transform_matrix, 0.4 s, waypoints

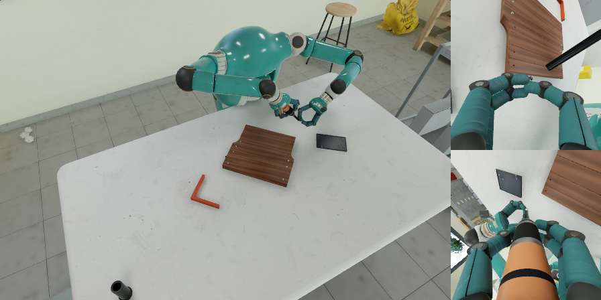R 445 -29 230, -4 64 -77, -42 -71 -57, 25, tips 0 -22 145, 12 22 146, -12 19 146. L 437 67 105, 1 -74 -67, -62 -53 58, 0, tips 0 6 129, 12 -4 130, -12 -3 130. Base. Camera 1151 -687 1065, -58 27 -77, 44 90 -1
right matrix: 0.907 -0.418 -0.043 0.445 -0.297 -0.709 0.640 -0.029 -0.298 -0.568 -0.768 0.230; gripper: 0.025; thumb: 0.000 -0.022 0.145; index: 0.012 0.022 0.146; middle: -0.012 0.019 0.146
left matrix: 0.786 -0.618 0.006 0.437 -0.410 -0.530 -0.743 0.067 0.462 0.581 -0.670 0.105; gripper: 0.000; thumb: 0.000 0.006 0.129; index: 0.012 -0.004 0.130; middle: -0.012 -0.003 0.130
base: 0.000 0.000 0.000

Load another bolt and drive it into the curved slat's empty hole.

right matrix: 0.930 -0.365 -0.040 0.444 -0.258 -0.728 0.635 -0.015 -0.260 -0.580 -0.772 0.213; gripper: 0.010; thumb: 0.000 -0.007 0.139; index: 0.012 0.009 0.142; middle: -0.012 0.010 0.143
left matrix: 0.786 -0.618 0.007 0.437 -0.410 -0.529 -0.743 0.067 0.463 0.581 -0.669 0.106; thumb: 0.000 0.004 0.128; index: 0.012 -0.003 0.129; middle: -0.012 -0.001 0.129
